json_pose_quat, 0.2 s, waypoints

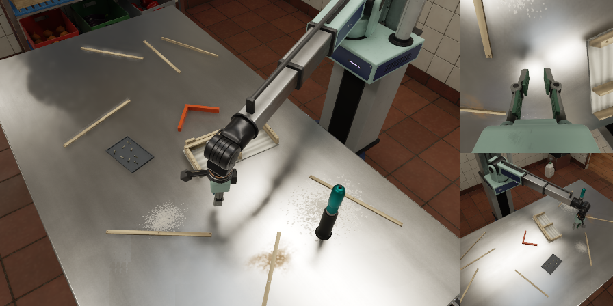R 860 273 61, 1 -13 -99, -48 -87 11, 28. Base. Camera 1202 821 987, -38 -54 -75, -82 58 0
{"arm": {"position": [0.860, 0.273, 0.061], "rotation": [0.063, 0.967, -0.247, 0.019], "gripper": 0.028}, "base": [0.000, 0.000, 0.000]}

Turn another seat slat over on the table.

{"arm": {"position": [0.902, 0.315, 0.052], "rotation": [0.023, 0.956, -0.292, 0.013]}}
